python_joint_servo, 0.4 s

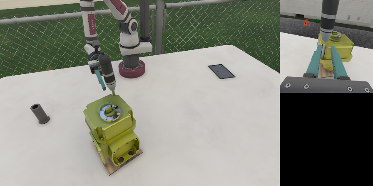R joints 50 31 140 90 89 -18, 395 -149 210, 96 20 -20, 20 -98 0, 24. Camera 866 -125 561, -74 15 -65, 22 97 -4
arm.servo_j([0.878, 0.547, 2.448, 1.565, 1.549, -0.317])
arm.gripper.move(0.024)

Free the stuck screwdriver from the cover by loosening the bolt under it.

arm.servo_j([0.859, 0.553, 2.437, 1.585, 1.540, -0.312])
